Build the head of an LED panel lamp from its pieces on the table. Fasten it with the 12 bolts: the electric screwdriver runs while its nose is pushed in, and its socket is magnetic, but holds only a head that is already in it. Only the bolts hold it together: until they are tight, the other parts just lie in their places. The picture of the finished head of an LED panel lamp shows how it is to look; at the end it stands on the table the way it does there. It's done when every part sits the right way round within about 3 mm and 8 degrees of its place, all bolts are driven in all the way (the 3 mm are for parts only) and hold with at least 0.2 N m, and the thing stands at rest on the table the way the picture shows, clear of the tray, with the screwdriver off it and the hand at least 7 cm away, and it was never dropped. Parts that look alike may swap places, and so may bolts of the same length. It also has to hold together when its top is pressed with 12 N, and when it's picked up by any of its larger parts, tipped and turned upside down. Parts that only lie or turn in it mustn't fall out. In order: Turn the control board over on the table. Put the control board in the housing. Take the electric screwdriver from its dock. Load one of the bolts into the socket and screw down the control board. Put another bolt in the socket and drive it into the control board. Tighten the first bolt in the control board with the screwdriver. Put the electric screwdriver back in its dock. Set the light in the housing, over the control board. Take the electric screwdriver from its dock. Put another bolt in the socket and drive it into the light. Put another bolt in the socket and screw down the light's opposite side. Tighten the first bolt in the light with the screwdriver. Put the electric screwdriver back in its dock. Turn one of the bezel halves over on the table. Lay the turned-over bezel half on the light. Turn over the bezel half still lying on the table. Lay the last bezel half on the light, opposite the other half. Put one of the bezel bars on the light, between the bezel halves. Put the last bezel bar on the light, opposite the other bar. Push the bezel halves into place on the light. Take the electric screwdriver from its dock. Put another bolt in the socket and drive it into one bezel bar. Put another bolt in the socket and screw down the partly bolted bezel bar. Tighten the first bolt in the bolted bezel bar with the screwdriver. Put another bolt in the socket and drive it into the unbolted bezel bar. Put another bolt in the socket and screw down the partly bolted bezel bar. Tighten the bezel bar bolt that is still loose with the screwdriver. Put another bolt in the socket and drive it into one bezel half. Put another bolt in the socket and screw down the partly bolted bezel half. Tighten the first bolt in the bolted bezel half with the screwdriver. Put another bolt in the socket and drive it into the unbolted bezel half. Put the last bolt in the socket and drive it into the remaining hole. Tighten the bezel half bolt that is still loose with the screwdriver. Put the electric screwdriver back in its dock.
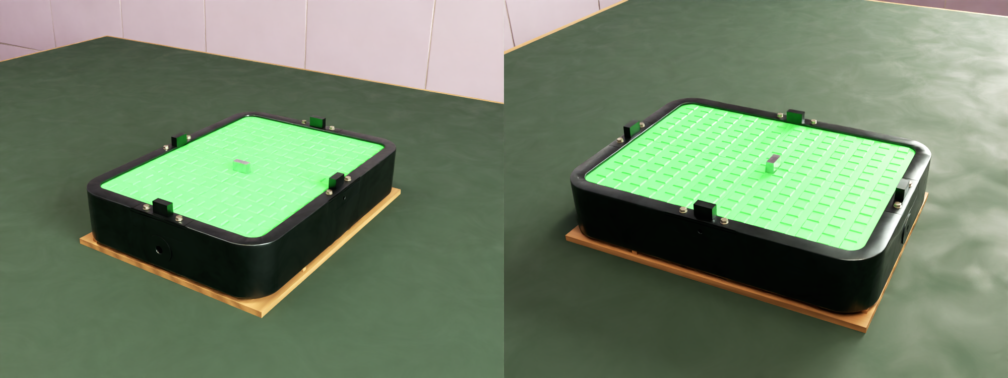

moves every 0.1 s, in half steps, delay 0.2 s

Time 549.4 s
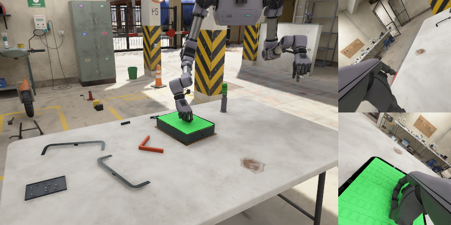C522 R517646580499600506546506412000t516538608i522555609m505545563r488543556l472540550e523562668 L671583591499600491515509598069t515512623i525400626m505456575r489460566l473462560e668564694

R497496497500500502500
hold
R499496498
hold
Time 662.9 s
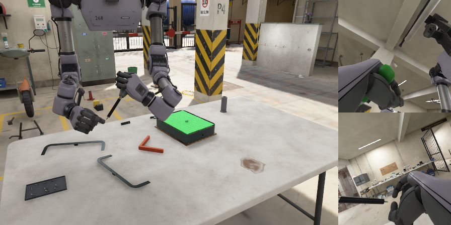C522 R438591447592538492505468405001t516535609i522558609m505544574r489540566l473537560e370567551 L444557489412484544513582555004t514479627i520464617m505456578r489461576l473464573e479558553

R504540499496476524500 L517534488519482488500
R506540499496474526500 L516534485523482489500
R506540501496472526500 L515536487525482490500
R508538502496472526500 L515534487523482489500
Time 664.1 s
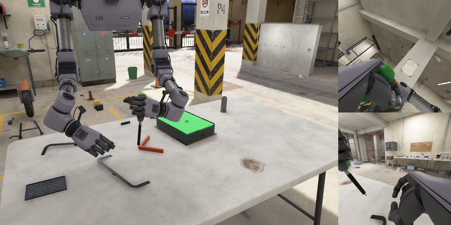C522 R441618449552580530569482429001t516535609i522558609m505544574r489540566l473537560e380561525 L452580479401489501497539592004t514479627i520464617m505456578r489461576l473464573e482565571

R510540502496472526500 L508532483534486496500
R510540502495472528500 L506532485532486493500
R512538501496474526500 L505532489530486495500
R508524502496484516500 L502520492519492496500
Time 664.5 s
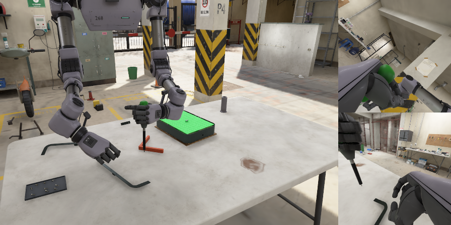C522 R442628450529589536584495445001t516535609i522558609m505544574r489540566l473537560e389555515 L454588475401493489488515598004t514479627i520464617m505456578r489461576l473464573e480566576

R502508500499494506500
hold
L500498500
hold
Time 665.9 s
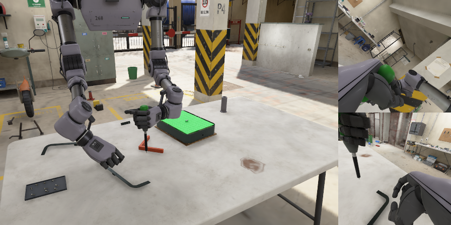C522 R443631450520591537587500452001t516535609i522558609m505544574r489540566l473537560e392552511 L454590474401496485485507599004t514478627i520464617m505456578r489461576l473464573e478566578

B487519504
L505500503 B480529507
B473538510
R503502505 B468544511
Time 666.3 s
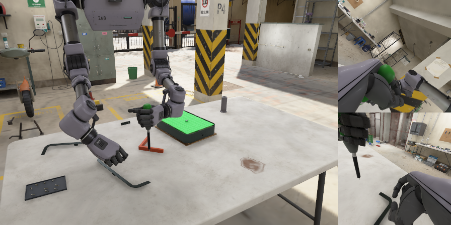C522 R449631457520591537588500453001t516535609i522558609m505544574r489540566l473537560e398552518 L461590481401495484483507598004t514478627i520464617m505456578r489461576l473464573e483566585

B464550512
L501500502502498499500 B462553513
B462554513
B462554513
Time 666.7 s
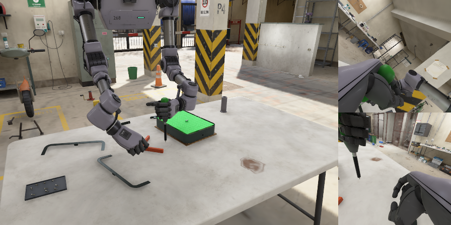C522 R469631480518591538590500456001t516535609i522558609m505544574r489540566l473537560e415552538 L479591503402496480480506598004t514478627i520464617m505456578r489461576l473464573e497566608

B464550513
B468545512
B472540510
B477532508
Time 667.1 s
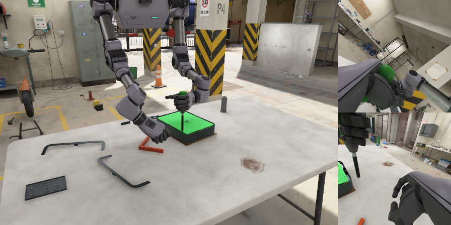C522 R488631503517591539591500459001t516535609i522558609m505544574r489540566l473537560e433552559 L498590527403496476475506597004t514478627i520464617m505456578r489461576l473464573e512566633

B484523506
B491513503
hold
hold
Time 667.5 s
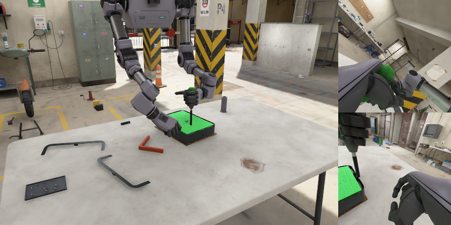C522 R498631515516591539592500461001t516535609i522558609m505544574r489540566l473537560e441552570 L507591540404496474474506596004t514478627i520464617m505456578r489461576l473464573e519566645

hold
hold
hold
hold
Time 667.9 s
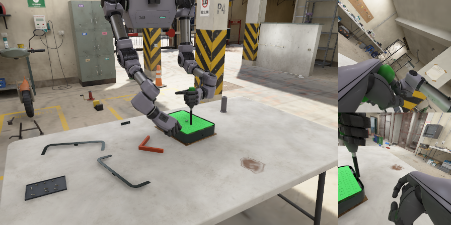C522 R497631514516591539592500461001t516535609i522558609m505544574r489540566l473537560e441552570 L506590539404496474474506596004t514478627i520464617m505456578r489461576l473464573e519566645

Lt499495500
hold
hold
hold
Lt500494500
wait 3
Lt501494500
hold
hold
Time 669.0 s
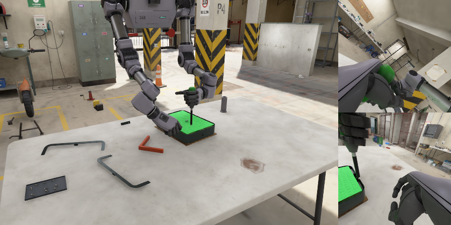C522 R497631515516591539592500461001t516535609i522558609m505544574r489540566l473537560e441552570 L507590539404496474474506596005t514480627i520464617m505455578r489461576l473464573e519566645

hold
hold
hold
hold
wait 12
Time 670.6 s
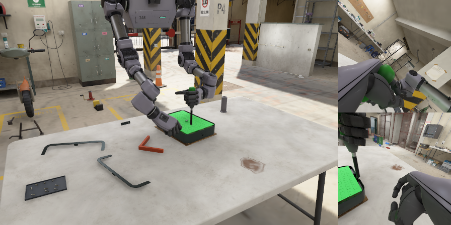C522 R497631515516591539592500461001t516535609i522558609m505544574r489540566l473537560e441552570 L507590539404496474474506596005t513480627i520464617m505455578r489461576l473464573e519566645

hold
hold
hold
hold
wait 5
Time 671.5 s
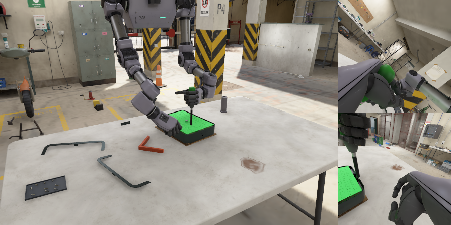C522 R497631515516591539592500461001t516535609i522558609m505544574r489540566l473537560e441552570 L507590539404496474474506596006t514480627i520464617m505455578r489461576l473464573e519566645

hold
Li500499500
hold
hold
Li500501500
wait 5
Lt501493499
hold
hold
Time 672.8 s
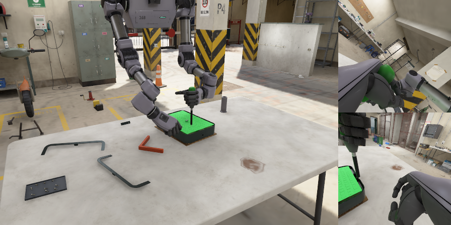C522 R497631515516591539592500461001t516535609i522558609m505544574r489540566l473537560e441552570 L507590539404496474474506596006t514480627i520464618m505455578r489461575l473464573e519566645

Li500501499
Lt500497500
hold
hold
Lt500496500
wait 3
L500500500
L500504502
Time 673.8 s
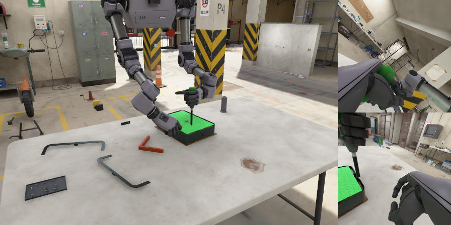C522 R497631515516591539592500461001t516535609i522558609m505544574r489540566l473537560e441552570 L507590539404496474474506596003t514478627i520464617m505456578r489461575l473464573e519566645

L499508506
L498516510i500500501
L498522510499502498500
L498524508i500501500
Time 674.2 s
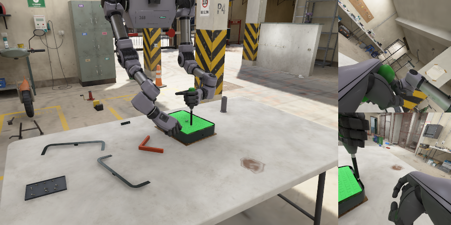C522 R497631515516591539592500461001t516535609i522558609m505544574r489540566l473537560e441552570 L506592540404496474474506596003t514478627i520464617m505456578r489461575l473464573e519566646

L499522504i500502498
L498520501
L500514500i500501499
L500506500i500499501
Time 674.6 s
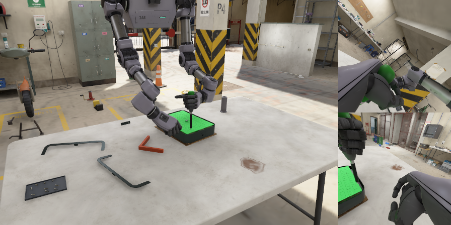C522 R497631515516591539592500461001t516535609i522558609m505544574r489540566l473537560e441552570 L506597542403496475475507596003t514478627i520465617m505456578r489461575l473464573e520566644

hold
L500500500
Li500502499
hold
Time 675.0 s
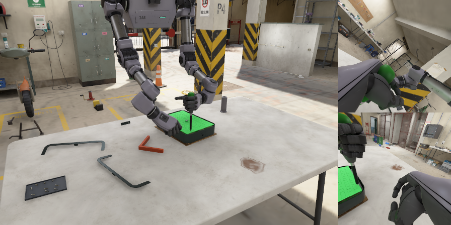C522 R497631515516591539592500461001t516535609i522558609m505544574r489540566l473537560e441552570 L506598542403496475475507596004t514478627i520463618m505456578r489461575l473464573e521566644

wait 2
L500502500
hold
L500502500
L500502498
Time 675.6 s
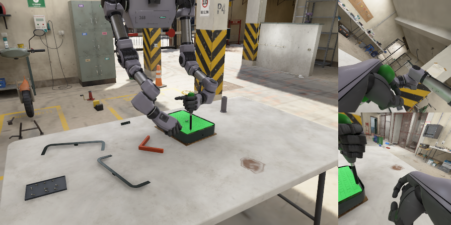C522 R497631515516591539592500461001t516535609i522558609m505544574r489540566l473537560e441552570 L506599542403496475475507596003t514478627i520464617m505456578r489461575l473464573e521566644

L500504498
L500504500
hold
L500502500
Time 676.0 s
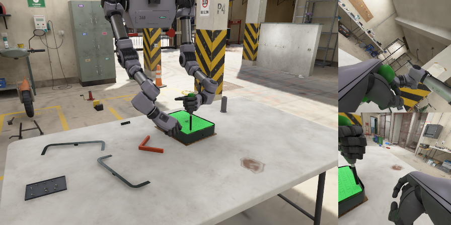C522 R497631515516591539592500461001t516535609i522558609m505544574r489540566l473537560e441552570 L506599542403496475475507596003t514478627i520464617m505456578r489461575l473464573e521566643

L500504498
hold
L500498500
hold
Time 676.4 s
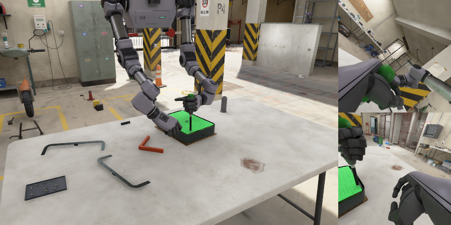C522 R497631515516591539592500461001t516535609i522558609m505544574r489540566l473537560e441552570 L506600541403496475475507596003t514478627i520464617m505456578r489461575l473464573e521565643

hold
hold
hold
hold
hold
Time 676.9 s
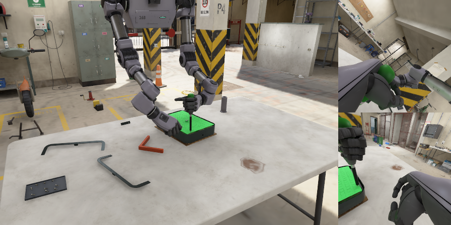C522 R497631515516591539592500461001t516535609i522558609m505544574r489540566l473537560e441552570 L506600542403496475475507596003t514478627i520464617m505456578r489461575l473464573e521566643

Lt499495500
hold
L500500498t500495500
hold
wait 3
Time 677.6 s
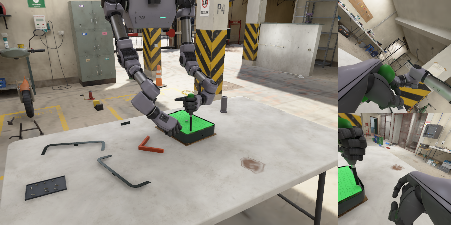C522 R497631515516591539592500461001t516535609i522558609m505544574r489540566l473537560e441552570 L506600541403496475475507596004t513479627i520464617m505456578r489461575l473464573e521565643

hold
hold
hold
hold
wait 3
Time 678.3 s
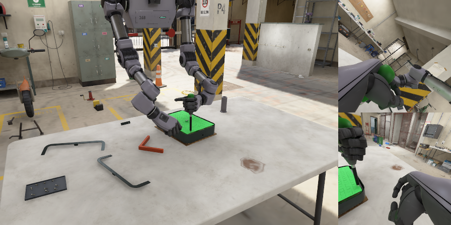C522 R497631515516591539592500461001t516535609i522558609m505544574r489540566l473537560e441552570 L506600541403496475475507596004t513479627i520464617m505456578r489461575l473464573e521565643

hold
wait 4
Lt501495500
hold
hold
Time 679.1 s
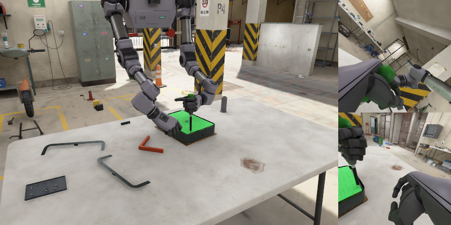C522 R497631515516591539592500461001t516535609i522558609m505544574r489540566l473537560e441552570 L506600541403496475475507596004t513479627i520464617m505456578r489461575l473464573e521565643

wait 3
Li500500499
hold
hold
Li500500501
hold
hold
Li500502499
L500496500
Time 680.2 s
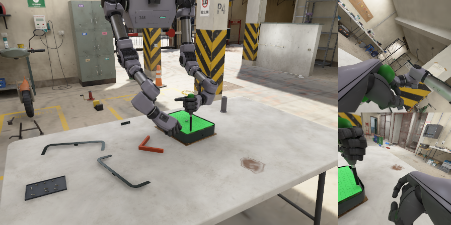C522 R497631515516591539592500461001t516535609i522558609m505544574r489540566l473537560e441552570 L506600541403496475475507596005t514479627i520463618m505456578r489461575l473464573e521565643

L500494498
L501496494i500501499
L503496488500500500500
L505498489
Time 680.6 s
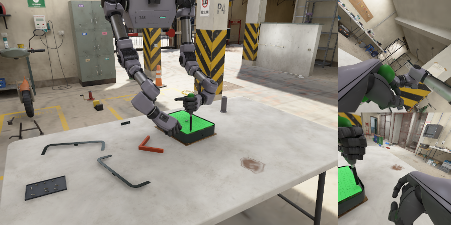C522 R497631515516591539592500461001t516535609i522558609m505544574r489540566l473537560e441552570 L506599541403496475475507596004t514479627i520464617m505456578r489461575l473464573e521565643

L502504490
L501510494
L500510498
L502512500
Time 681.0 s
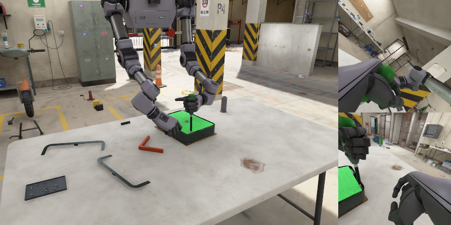C522 R497631515516591539592500461001t516535609i522558609m505544574r489540566l473537560e441552570 L506600539403495475475507596004t514479627i520464617m505455578r489461575l473464573e522565640

L502512500
hold
Li500500501
hold
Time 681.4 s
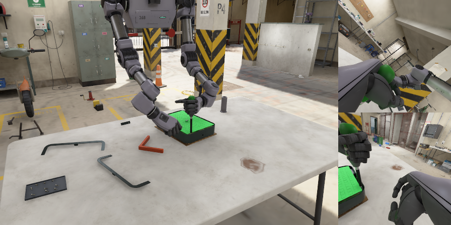C522 R497631515516591539592500461001t516535609i522558609m505544574r489540566l473537560e441552570 L506602539403495475474507596004t514479627i520464617m505455578r489461575l473464573e523564639

Li500501499
Li500503498
Li500502498
Li500500499
Li500499500
Li500499501
hold
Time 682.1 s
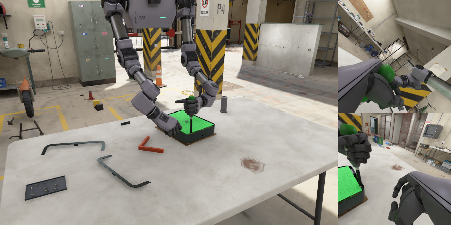C522 R497631515516591539592500461001t516535609i522558609m505544574r489540566l473537560e441552570 L506602539403495475475507596005t514479627i520464617m505455578r489461575l473464573e523565639

Li500501500
Li500502499
hold
hold
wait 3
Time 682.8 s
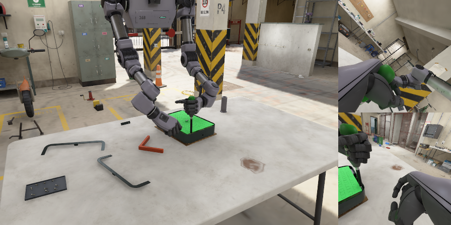C522 R497631515516591539592500461001t516535609i522558609m505544574r489540566l473537560e441552570 L506602539403495475475507596004t514479627i520464617m505455578r489461575l473464573e523565639

hold
hold
hold
hold
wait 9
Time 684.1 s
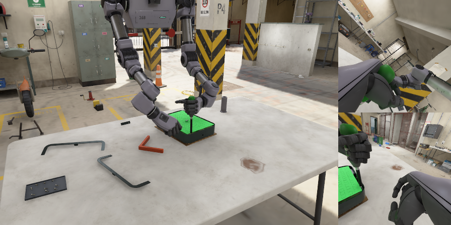C522 R497631515516591539592500461001t516535609i522558609m505544574r489540566l473537560e441552570 L506602539403495475475507596004t514479627i520464617m505455578r489461575l473464573e523565639

hold
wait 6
B501500500
hold
hold
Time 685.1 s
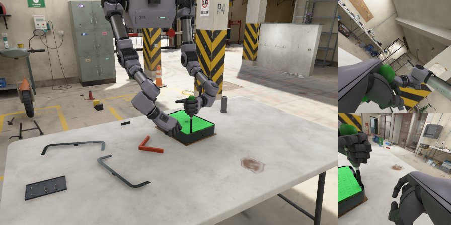C522 R497631515516591539592500461001t516535609i522558609m505544574r489540566l473537560e441552570 L506602539403495475475507596004t514479627i520464617m505455578r489461575l473464573e523565638

hold
hold
hold
hold
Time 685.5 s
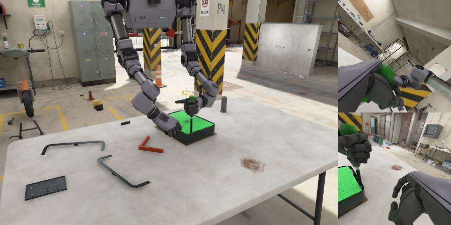C522 R497631514516591539592500461001t516535609i522558609m505544574r489540566l473537560e441552570 L506602539403495475475507596004t514479627i520464617m505455578r489461575l473464573e523565638

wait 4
Li500501500
hold
hold
Li500501499
hold
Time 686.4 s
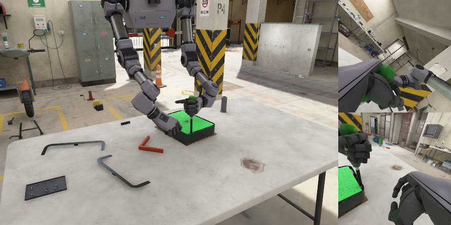C522 R497631514516591539592500461001t516535609i522558609m505544574r489540566l473537560e441552570 L506602539403495475475507596005t514479627i520464618m505456578r489461575l473464573e523565638

hold
hold
hold
hold
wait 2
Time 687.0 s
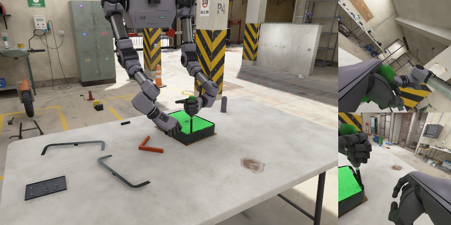C522 R497631514516591539592500461001t516535609i522558609m505544574r489540566l473537560e441552570 L506602539403495475475507596004t514479627i520464617m505455578r489461575l473464573e523565638

hold
hold
hold
hold
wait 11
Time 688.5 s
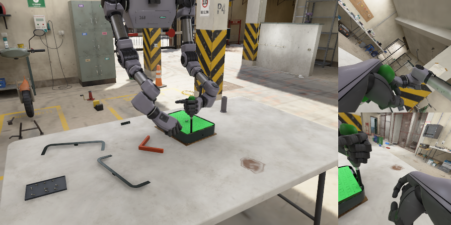C522 R497631514516591539592500461001t516535609i522558609m505544574r489540566l473537560e441552570 L506602539403495475475507596004t514479627i520464617m505455578r489461575l473464573e523565638

hold
hold
hold
hold
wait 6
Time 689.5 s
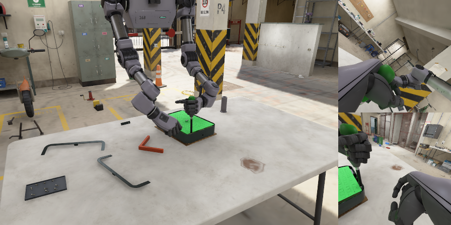C522 R497631514516591539592500461001t516535609i522558609m505544574r489540566l473537560e441552570 L506602539403495475475507596004t514479627i520464617m505455578r489461575l473464573e523565638

hold
B499502497
B499504495
hold
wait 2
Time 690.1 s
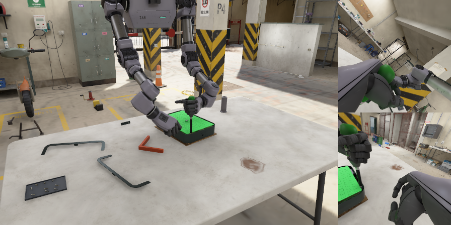C522 R497631515517591539592500460001t516535609i522558609m505544574r489540566l473537560e441552571 L506602539403495476475507597004t514479627i520464617m505455578r489461575l473464573e524565638

hold
hold
hold
hold
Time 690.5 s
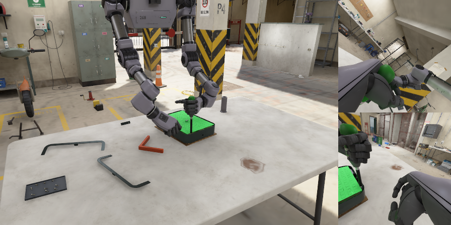C522 R497631515517591539592500460001t516535609i522558609m505544574r489540566l473537560e441552571 L506602539403495476475507597004t514479627i520464617m505455578r489461575l473464573e524565638

hold
hold
hold
hold
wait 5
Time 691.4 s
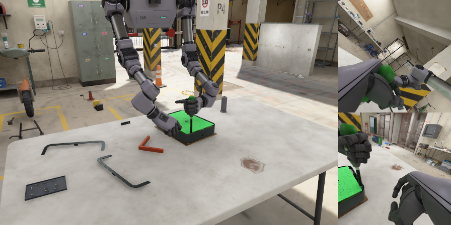C522 R497631515517591539592500460001t516535609i522558609m505544574r489540566l473537560e441552571 L506602539403495476475507597004t514479627i520464617m505455578r489461575l473464573e524565638

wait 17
Li500499500
hold
hold
Li500501500
hold
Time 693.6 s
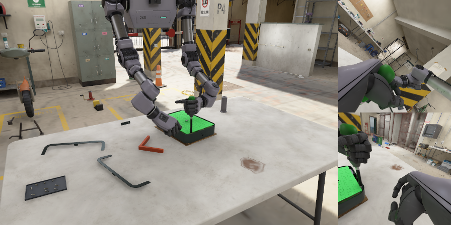C522 R497631515517591539592500460001t516535609i522558609m505544574r489540566l473537560e441552571 L506602539403495476475507597005t514479627i520463618m505455578r489461575l473464573e524565638

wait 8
Li500501499
hold
B501499501
hold
hold
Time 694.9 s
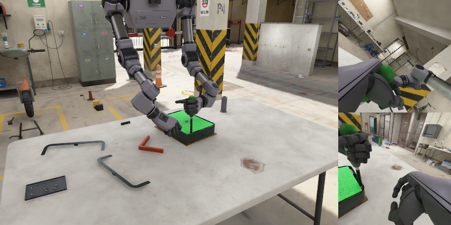C522 R497631515517591539592500460001t516535609i522558609m505544574r489540566l473537560e441552571 L506602539403495476475507597004t514479627i520464617m505455578r489461575l473464573e524565638

Li500500501
hold
Li500501500
Li500502498
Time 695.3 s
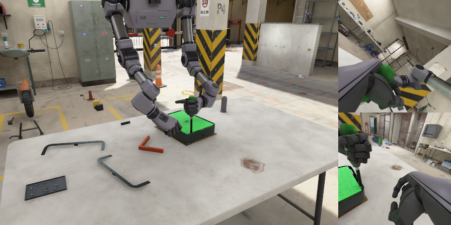C522 R497631514516591539592500460001t516535609i522558609m505544574r489540566l473537560e441552570 L506602539403495475475507597005t514479627i520463618m505455578r489461575l473464573e524565638

hold
Li500501499
Li500499501
hold
hold
Li500502499
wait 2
